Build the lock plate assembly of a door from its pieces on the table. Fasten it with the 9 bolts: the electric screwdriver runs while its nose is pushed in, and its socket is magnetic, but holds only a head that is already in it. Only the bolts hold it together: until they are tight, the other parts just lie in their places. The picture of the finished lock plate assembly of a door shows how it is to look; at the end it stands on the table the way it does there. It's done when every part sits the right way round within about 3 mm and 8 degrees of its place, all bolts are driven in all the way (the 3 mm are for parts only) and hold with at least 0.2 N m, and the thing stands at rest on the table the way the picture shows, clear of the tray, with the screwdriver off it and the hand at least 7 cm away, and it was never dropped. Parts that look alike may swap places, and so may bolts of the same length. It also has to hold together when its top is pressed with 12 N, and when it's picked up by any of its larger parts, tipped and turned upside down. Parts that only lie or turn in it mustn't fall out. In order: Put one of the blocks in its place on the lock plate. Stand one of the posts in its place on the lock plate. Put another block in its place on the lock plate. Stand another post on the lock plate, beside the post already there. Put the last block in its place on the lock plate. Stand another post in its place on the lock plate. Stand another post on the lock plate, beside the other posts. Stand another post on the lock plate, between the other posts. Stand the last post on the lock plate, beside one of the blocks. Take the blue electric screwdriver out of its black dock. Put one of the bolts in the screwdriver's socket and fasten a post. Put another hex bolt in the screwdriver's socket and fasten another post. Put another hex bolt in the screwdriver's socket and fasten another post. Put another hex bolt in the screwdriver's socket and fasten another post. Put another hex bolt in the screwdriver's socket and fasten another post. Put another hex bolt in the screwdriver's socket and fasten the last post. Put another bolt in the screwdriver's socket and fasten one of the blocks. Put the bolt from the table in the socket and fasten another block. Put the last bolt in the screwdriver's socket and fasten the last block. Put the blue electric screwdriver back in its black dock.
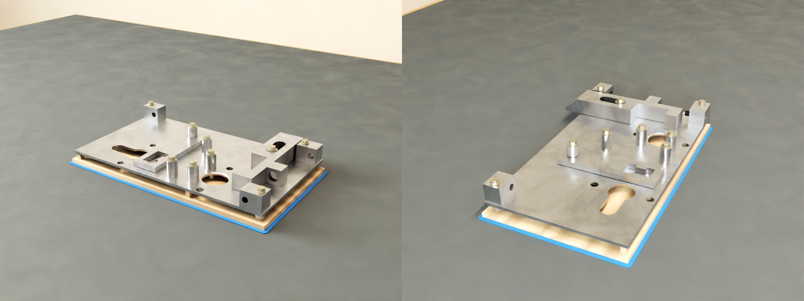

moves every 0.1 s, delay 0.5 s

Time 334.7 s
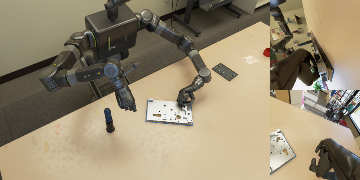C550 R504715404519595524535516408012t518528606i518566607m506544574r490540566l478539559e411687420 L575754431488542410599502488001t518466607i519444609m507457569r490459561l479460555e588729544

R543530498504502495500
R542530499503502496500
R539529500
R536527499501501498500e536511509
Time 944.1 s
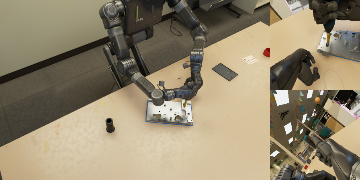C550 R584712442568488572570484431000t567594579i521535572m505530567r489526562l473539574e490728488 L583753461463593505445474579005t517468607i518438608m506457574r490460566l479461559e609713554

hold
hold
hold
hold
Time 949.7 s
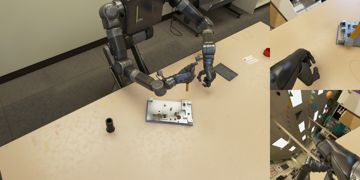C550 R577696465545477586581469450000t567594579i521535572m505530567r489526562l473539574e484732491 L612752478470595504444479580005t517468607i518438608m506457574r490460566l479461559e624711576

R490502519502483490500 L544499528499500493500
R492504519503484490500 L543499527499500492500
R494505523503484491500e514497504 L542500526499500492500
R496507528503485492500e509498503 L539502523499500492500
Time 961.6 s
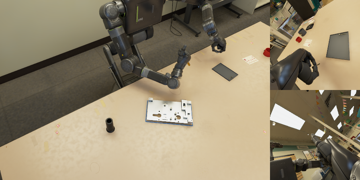C550 R567699500477461589580440494000t567594579i521535571m505530567r489526562l473539574e494733499 L647750546500600500401500512000t518461607i519448608m507457569r490459561l479460555e628698628

L499509500500500500500
hold
hold
hold
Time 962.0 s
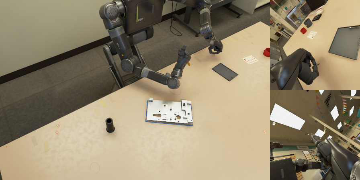C550 R567699500477461589580440494000t567594579i521535571m505530567r489526562l473539574e494734499 L645758549500600500400500496000t518461607i519448608m507457569r490459561l479460555e626702627

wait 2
L499500500
L499503500
L499505500
L499505500
L499503500t500499500i500501500
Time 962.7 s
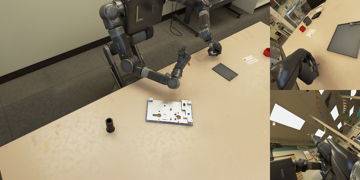C550 R567699500477461589580440494000t567594579i521535571m505530567r489526562l473539574e494734499 L645761549499600500400499496000t518461607i519448608m507457569r490459561l479460555e625705626

Lt500501500i500499500
hold
Lt500502500i500498500
Lt500506500i499493500m500500502r500500502l500500501
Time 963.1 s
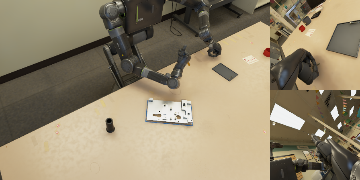C550 R567699500477461589580440494000t567594579i521535571m505530567r489526562l473539574e494734499 L645763549499600500400499496000t518461607i519448608m507457569r490459561l479460555e625706626

Li499492500m500500503l500501502
Lm500500503r500501503l500501503
Lm500500503r500500502
Lr500500502
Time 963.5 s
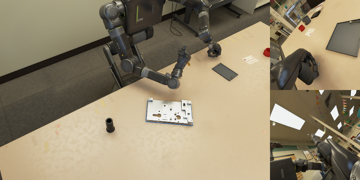C550 R567699500477461589580440494000t567594579i521535571m505530567r489526562l473539574e494734499 L645764549499600500400499496000t518462607i519447608m507457569r490459561l479460555e625706626

Lr500500502l501500501
L499496500l501500501
L499491500
L499487502
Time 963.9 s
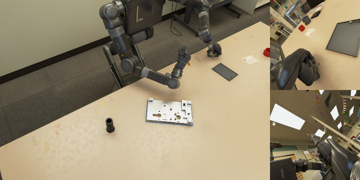C550 R567699500477461589580440494000t567594579i521535571m505530567r489526562l473539574e494734499 L645764549499600500400499496005t518468607i518439608m507457574r490460565l478461558e625706626

L498486505
L497487509
L498488512
L499491512
L499493510
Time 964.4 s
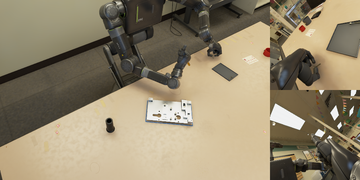C550 R567699500477461589580440494000t567594579i521535571m505530567r489526562l473539574e494734499 L645761549500600500400500496005t518468607i518439608m507457574r490460566l479461559e625705627

L499496507
hold
hold
hold
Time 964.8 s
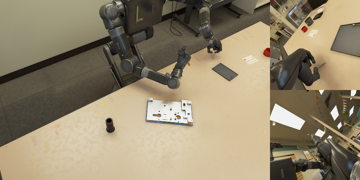C550 R567699500477461589580440494000t567594579i521535571m505530567r489526562l473539574e494734499 L645757554500600500400500496005t518468607i518439608m507457574r490460566l479461559e626699631

hold
hold
hold
hold
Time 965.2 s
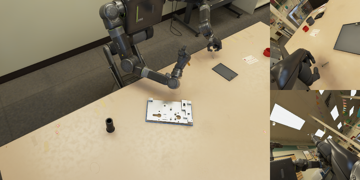C550 R567699500477461589580440494000t567594579i521535571m505530567r489526562l473539574e494734499 L645756556499600500400499496005t518468607i518439608m507457574r490460566l479461559e627697632

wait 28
L499498499500503500500
L499498498500508500500
L499499498500513500500
L499499498500517500500
L500498497500519500500
L500497497499519500500
L500498497499519500500
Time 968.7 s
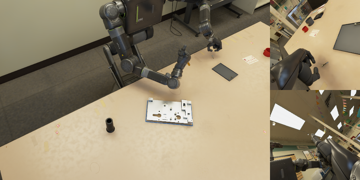C550 R567699500477461589580440494000t567594579i521535571m505530567r489526562l473539574e494734499 L645756555499600500400499501005t518468607i518439608m507457574r490460566l479461559e627695633

L499498497500519500500
L499499497500519500500
L500499497499519500500
L500499497499519500500
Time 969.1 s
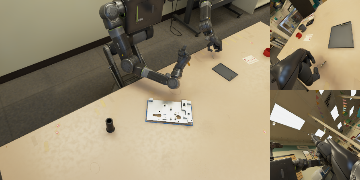C550 R567699500477461589580440494000t567594579i521535571m505530567r489526562l473539574e494734499 L645756554499600501403499523005t518468607i518439608m507457574r490460566l479461559e628689636

L499498497500518500500
L499498497500519500500
L500498498500519500500
L500499498500519500500
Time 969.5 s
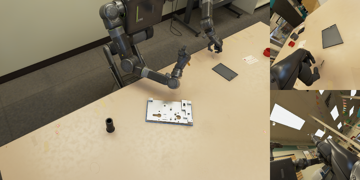C550 R567699500477461589580440494000t567594579i521535571m505530567r489526562l473539574e494734499 L645756553500600500415499552005t518468607i518439608m507457574r490460566l479461559e629677638

L499499498500519500500
L499499498500519500500
L499499498500519500500
L499499498500518500500
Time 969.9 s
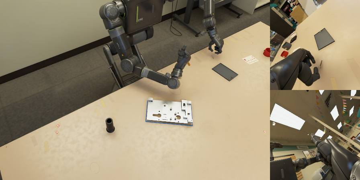C550 R567699500477461589580440494000t567594579i521535571m505530567r489526562l473539574e494734499 L645756552500600501433499574005t518468607i518439608m507457574r490460566l479461559e629669639

L499499498500519500500
L500499498500519500500
L499499498499519500500
L499499498500519500500
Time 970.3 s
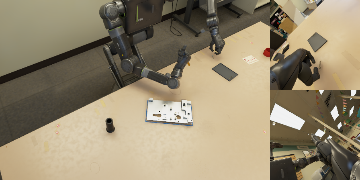C550 R567699500477461589580440494000t567594579i521535571m505530567r489526562l473539574e494734499 L645756551500600501452499588005t518468607i518439608m507457574r490460566l479461559e629667639

L499499498500519500500
L498499498500520500500
L498499498500520500500
L498500498500519500500
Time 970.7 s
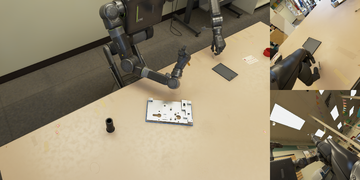C550 R567699500477461589580440494000t567594579i521535571m505530567r489526562l473539574e494734499 L646756550500600501481499598005t518468607i518439608m507457574r490460566l479461559e629667639

L499499498500519500500
L499499498500520500500e499523494
L498499498500520500500
L498500498500519500500
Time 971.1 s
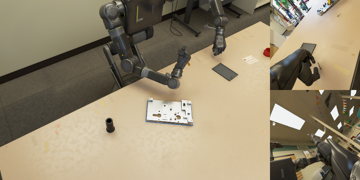C550 R567699500477461589580440494000t567594579i521535571m505530567r489526562l473539574e494734499 L646756550500600501509499600005t518468607i518439608m507457574r490460566l479461559e629673639

L498501499500519500500
L499500499500519500500
L499500499500519500500
L499501499500519500500
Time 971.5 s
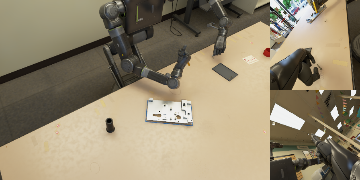C550 R567699500477461589580440494000t567594579i521535571m505530567r489526562l473539574e494733499 L646756549500600501533499594005t518468607i518439608m507457574r490460566l479461559e629681638

L499501499500519500500
L498501499501518500500
L498502499501517499500
L499505500500514500500
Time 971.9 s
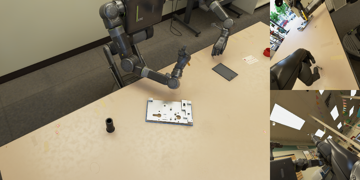C550 R567699500477461589580440494000t567594579i521535571m505530567r489526562l473539574e494733499 L645757548500600500561500579005t518468607i518439608m507457574r490460566l479461559e629692632

L499509500500509500500
L499509500500504500500
hold
L499500501
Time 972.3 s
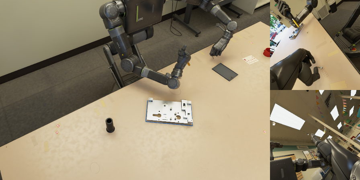C550 R567699500477461589580440494000t567594579i521535571m505530567r489526562l473539574e494733499 L645758548500600501580500560005t518468607i518439608m507457574r490460566l479461559e629698624

hold
hold
L499498500
hold
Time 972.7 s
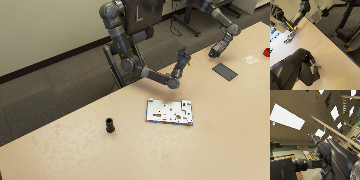C550 R567699500477461589580440494000t567594579i521535571m505530567r489526562l473539574e494733499 L645761548500600500585500553005t518468607i518439608m507457574r490460566l479461559e629700621

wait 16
L499502500500501499500
L499504499500502499500
L499504499
L499502500
L499501501
